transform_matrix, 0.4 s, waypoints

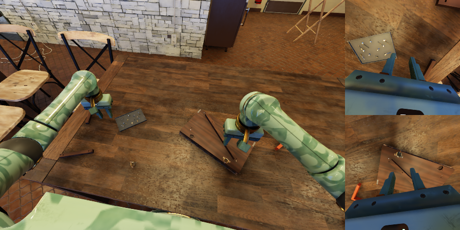R 412 -174 894, 0 1 -100, 0 100 1, 40. L 490 399 844, 0 0 -100, -24 97 0, 36. Base. Camera 129 12 1396, 60 10 -79, 16 -99 0
right matrix: -1.000 0.000 -0.003 0.412 0.000 1.000 0.007 -0.174 0.003 0.007 -1.000 0.894; gripper: 0.040
left matrix: -0.970 -0.243 -0.002 0.490 -0.243 0.970 0.001 0.399 0.002 0.002 -1.000 0.844; gripper: 0.036
base: 0.000 0.000 0.000

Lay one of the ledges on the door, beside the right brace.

right matrix: -1.000 0.001 -0.003 0.412 0.001 1.000 0.007 -0.174 0.003 0.007 -1.000 0.894
left matrix: -0.970 -0.243 -0.002 0.491 -0.243 0.970 0.001 0.400 0.002 0.001 -1.000 0.844
base: 0.009 0.089 0.000
